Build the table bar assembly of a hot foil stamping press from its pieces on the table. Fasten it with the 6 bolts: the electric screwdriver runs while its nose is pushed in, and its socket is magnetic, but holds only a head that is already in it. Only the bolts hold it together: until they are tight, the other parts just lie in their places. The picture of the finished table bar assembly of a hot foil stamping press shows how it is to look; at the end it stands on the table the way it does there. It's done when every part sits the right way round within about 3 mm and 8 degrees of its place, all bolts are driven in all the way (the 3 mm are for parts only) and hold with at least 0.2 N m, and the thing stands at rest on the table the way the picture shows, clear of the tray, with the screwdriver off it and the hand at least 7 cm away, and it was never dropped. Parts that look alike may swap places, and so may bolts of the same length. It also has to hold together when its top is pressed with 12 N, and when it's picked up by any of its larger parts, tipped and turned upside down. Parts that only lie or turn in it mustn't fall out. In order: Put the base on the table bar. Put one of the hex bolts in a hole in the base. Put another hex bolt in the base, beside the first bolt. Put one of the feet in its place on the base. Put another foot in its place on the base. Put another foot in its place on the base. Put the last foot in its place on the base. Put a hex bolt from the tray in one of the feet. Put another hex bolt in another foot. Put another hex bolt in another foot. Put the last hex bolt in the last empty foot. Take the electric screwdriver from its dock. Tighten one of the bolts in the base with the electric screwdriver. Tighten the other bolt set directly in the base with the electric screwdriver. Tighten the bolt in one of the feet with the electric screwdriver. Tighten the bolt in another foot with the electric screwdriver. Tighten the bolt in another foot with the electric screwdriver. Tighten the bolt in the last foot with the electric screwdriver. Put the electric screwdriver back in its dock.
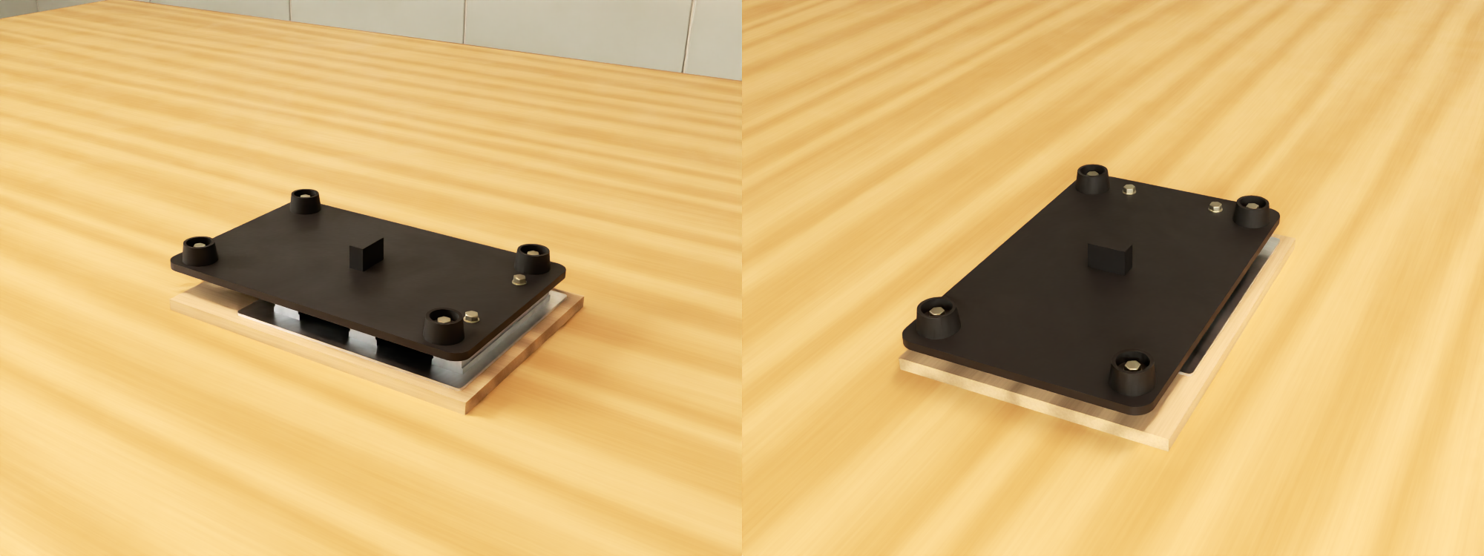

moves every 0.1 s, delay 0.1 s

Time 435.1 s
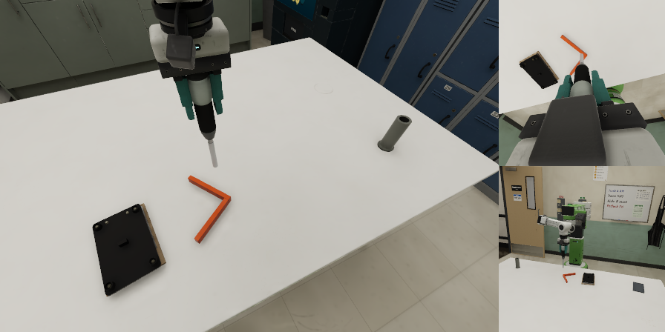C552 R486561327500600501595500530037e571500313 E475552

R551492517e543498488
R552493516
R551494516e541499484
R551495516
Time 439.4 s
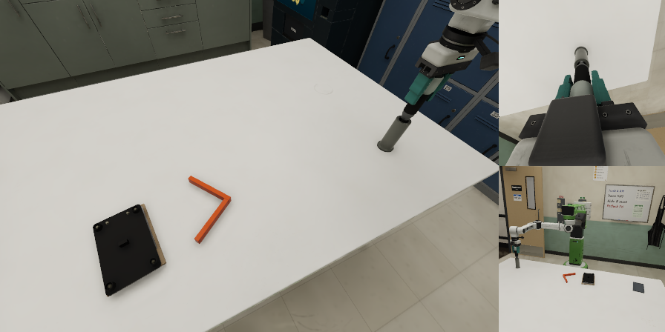C552 R609585368501600501595499530037e631526285 E475552

R500505500
hold
R499499500
hold
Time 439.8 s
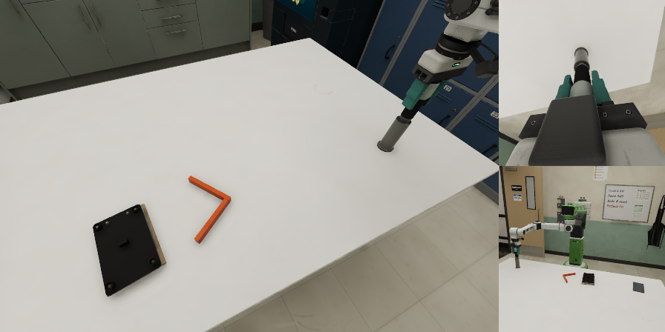C552 R610588368501600501595499530037e631527284 E475552

hold
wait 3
R500500500500500501521
hold
R500499500
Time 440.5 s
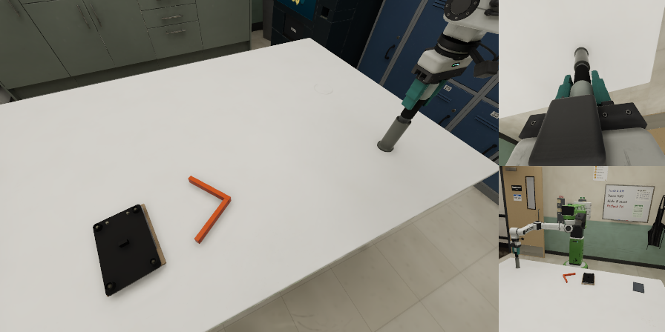C552 R609588368500600500595499530037e631527285 E475552

hold
hold
hold
hold
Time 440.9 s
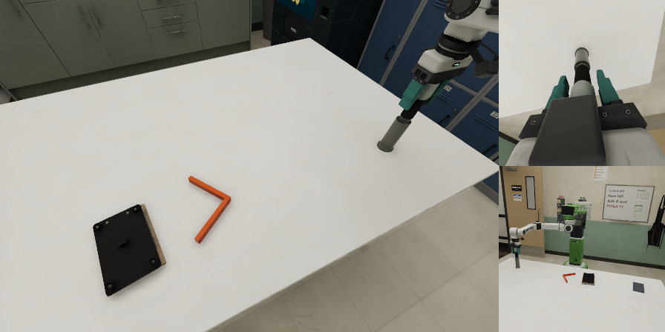C552 R609588368500600501595500530058e631527285 E475552

hold
R500497500e500494500
R500486500
R501475500
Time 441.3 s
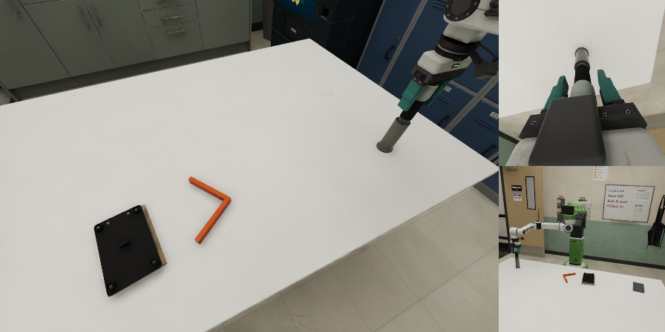C552 R609589368500600501595500530058e631529285 E475552

R500466499
R500457499500500500505
R500454499e495474500
R500457499
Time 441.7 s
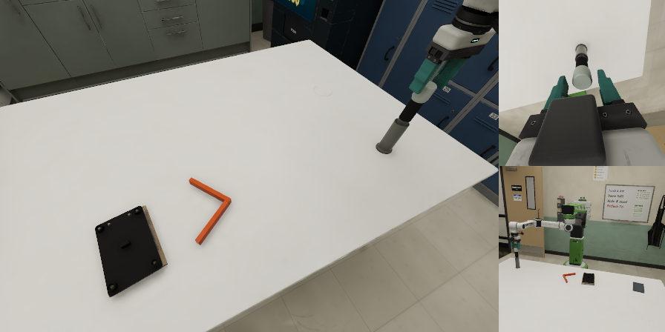C552 R610573368500600501595500530058e631522284 E475552

R500462499
R500469500500500499504
R500485500499500500497
R500495500
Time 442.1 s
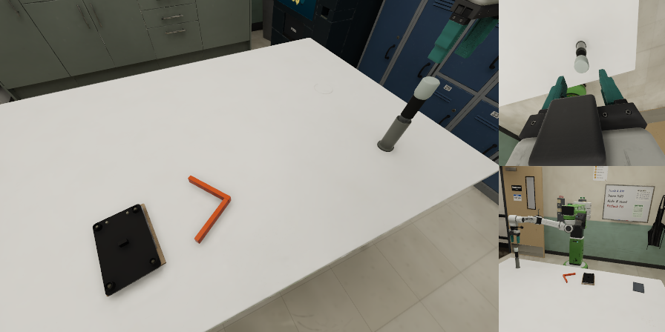C552 R610557368501600501595499530063e629511284 E475552

R500500500500500500500
R500500500
hold
hold
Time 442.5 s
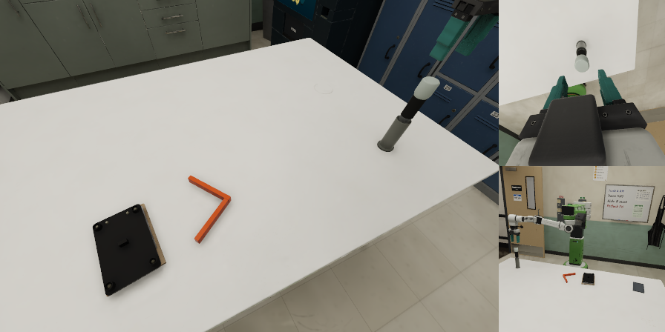C552 R609556368500600500595500530060e628510285 E475552

hold
hold
hold
hold
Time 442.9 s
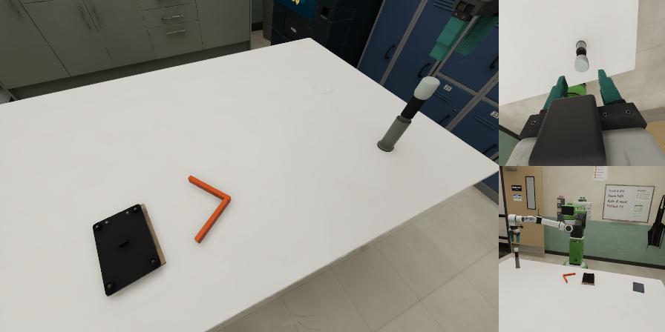C552 R610556368500600500595500530060e628510285 E475552

hold
hold
hold
hold
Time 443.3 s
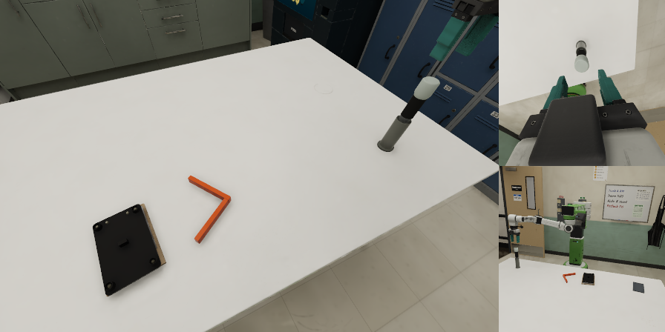C552 R610556368500600500595500530060e628510285 E475552

done
